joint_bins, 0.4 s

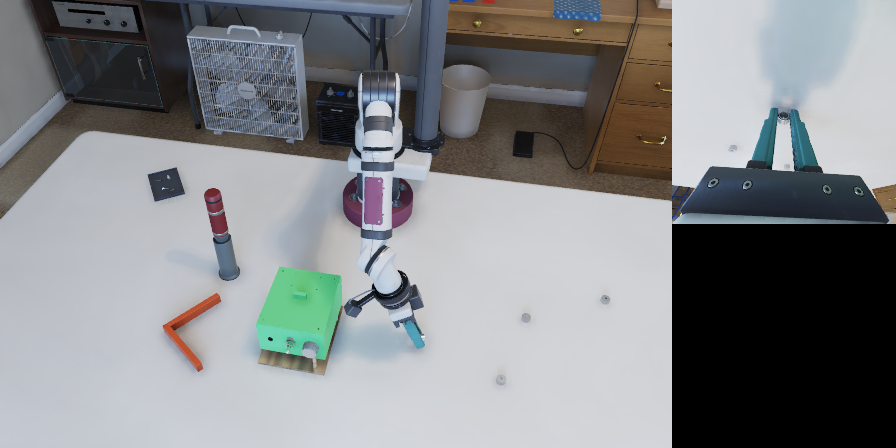R joints -10 48 100 20 46 -138, 383 154 780, -11 32 -94, -94 -34 0, 17. Camera 1150 214 1787, -71 -20 -68, -24 97 -3

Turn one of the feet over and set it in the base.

124 90 142 79 137 172 33
